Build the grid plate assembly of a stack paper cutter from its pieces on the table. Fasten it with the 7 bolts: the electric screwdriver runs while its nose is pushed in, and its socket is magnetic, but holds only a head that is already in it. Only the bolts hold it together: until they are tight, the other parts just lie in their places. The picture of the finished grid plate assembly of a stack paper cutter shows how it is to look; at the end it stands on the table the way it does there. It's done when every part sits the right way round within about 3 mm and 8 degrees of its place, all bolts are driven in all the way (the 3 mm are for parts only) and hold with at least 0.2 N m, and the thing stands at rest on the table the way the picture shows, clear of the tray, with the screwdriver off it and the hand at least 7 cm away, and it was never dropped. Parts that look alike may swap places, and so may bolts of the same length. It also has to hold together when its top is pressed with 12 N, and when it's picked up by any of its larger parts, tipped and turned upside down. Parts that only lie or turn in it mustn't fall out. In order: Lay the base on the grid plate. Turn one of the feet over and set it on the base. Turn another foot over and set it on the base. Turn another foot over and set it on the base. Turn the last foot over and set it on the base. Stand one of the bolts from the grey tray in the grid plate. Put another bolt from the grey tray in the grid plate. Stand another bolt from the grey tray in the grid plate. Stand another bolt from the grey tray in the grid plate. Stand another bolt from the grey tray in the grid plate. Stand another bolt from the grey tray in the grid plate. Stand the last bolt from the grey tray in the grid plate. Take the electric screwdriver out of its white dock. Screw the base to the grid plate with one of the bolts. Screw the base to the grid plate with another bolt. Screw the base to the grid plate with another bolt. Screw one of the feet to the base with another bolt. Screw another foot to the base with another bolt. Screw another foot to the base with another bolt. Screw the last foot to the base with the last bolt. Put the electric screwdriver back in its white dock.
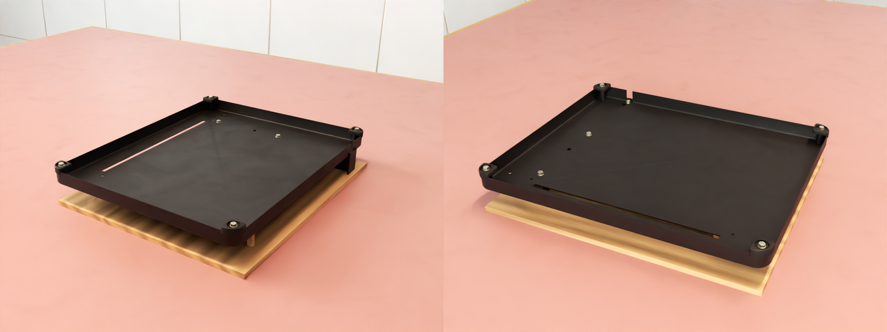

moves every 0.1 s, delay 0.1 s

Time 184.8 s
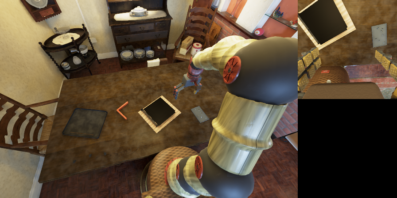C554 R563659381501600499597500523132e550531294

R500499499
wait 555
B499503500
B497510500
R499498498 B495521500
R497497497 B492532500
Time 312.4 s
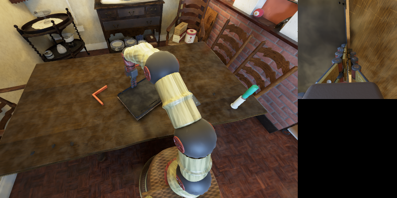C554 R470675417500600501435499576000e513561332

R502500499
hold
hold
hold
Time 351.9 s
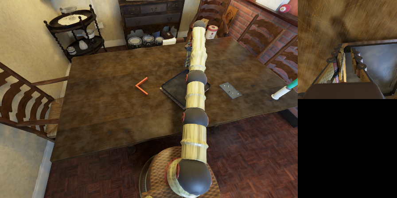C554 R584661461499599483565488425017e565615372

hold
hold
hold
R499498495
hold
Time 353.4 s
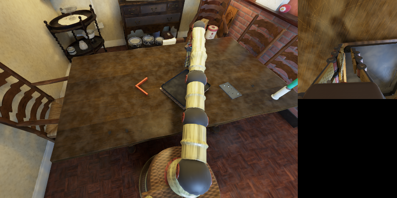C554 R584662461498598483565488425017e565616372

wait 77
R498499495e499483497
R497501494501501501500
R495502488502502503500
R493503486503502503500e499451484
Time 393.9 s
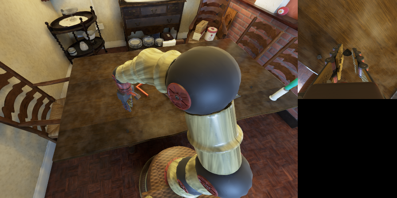C554 R470662359500600499550501587022e524533292

R542500533501508499500
R540502535501509499500
R539504537501508499500
R537506537501507499500
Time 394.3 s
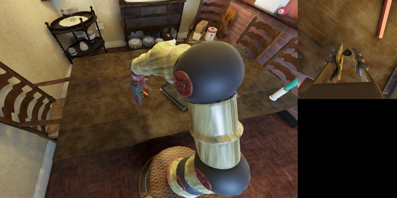C554 R488663375500600499561500579022e528533297

R534509535501507499500
R530515530501506499500
R524518523501504500500
R516517515501502500500
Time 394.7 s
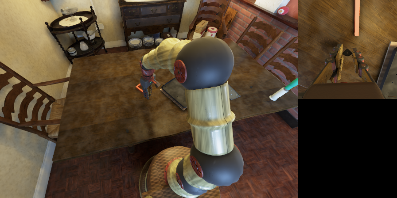C554 R501668388501600499568500574022e530537306

R509512507
R504506502
hold
hold
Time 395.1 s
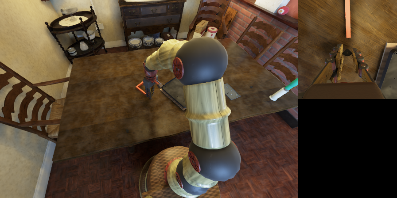C554 R504672392501600500568500573022e530539311

R501499499500501500500
hold
hold
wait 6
R498499503
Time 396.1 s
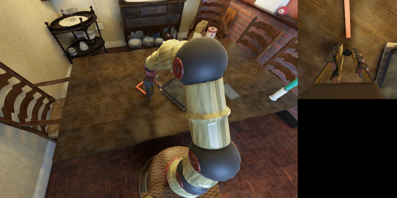C554 R504672392501600500569500572022e530539311

R494500507
R491501511
R490503512
R492504510
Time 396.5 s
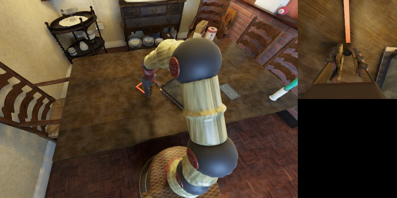C554 R501673395501600499569500572022e529541314

R496506505
R500507502
R502508499
R502508499
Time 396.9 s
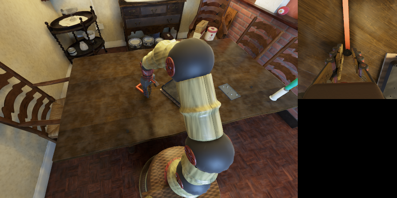C554 R500676397501600500569500572022e527543317

R501508499
R500508501
R499509502
R498506503
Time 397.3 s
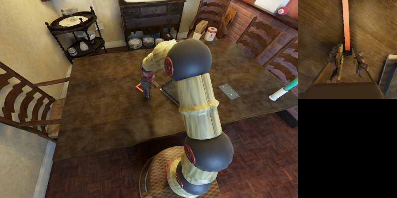C554 R499679397501600500569500573023e526544319

R498503503
R497501504
R497500504
R498499504
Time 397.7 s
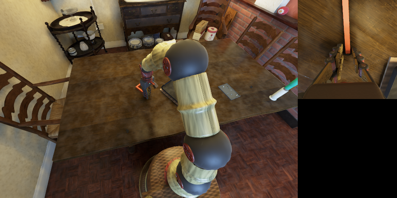C554 R498681398501600499569500572022e526546321

hold
hold
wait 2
R500497502502500501500
R502495500503500502500
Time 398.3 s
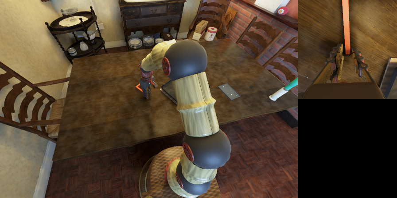C554 R498681398501600499569500572022e525546321

R504493498504500504500
R506491496506500506500
R506490493510500511500
R504489493515499517500
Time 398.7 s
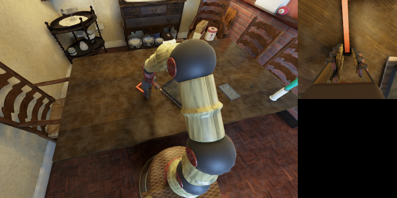C554 R500679397495600505569500572022e528543317

R504487495518499519500
R502489499517500518500
R500492502515501516500e516511473
R496496506514500515500
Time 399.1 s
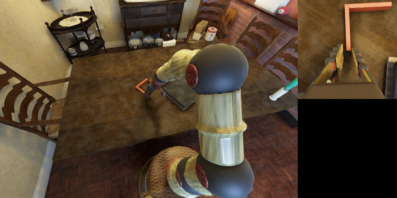C554 R500675396471592527569500573022e536539304

R493497507513500513500
R492497509511500510500
R493500507507500507500
R495502505504500504500
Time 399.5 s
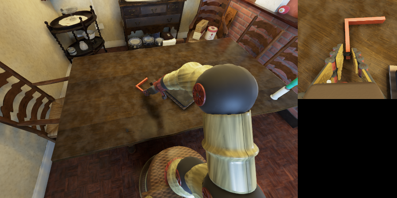C554 R498672399458581540569500572022e540544296

R498501503
hold
R500499500
hold
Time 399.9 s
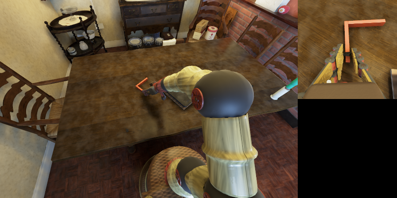C554 R496673401455578543569500572022e540547295

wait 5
R501498499500500501514
R501498499500500501509
hold
hold
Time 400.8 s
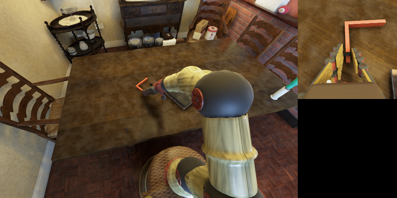C554 R496673400455578543569500572022e540548295

hold
hold
hold
hold
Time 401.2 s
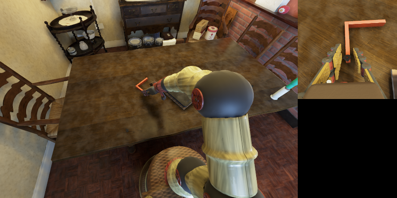C554 R496673401455578543569500572031e540548295

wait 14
R501496500
R500493500500500500497
R500490500498501499500
R500488499495502498500
R501490498491505496507
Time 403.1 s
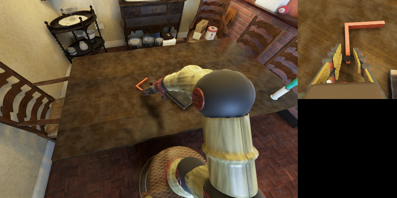C554 R496671401455579543569500572031e540546295

R502495497486509493500
R502499496483511491500
R501501496482512490500
R501502496482513490500
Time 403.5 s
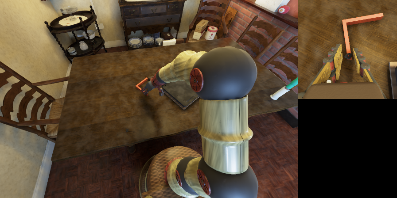C554 R496669400466588532577506564028e537537302

R502501495481515488500
R502502495480517486500
R503502496482517485500
R502505497486514487500
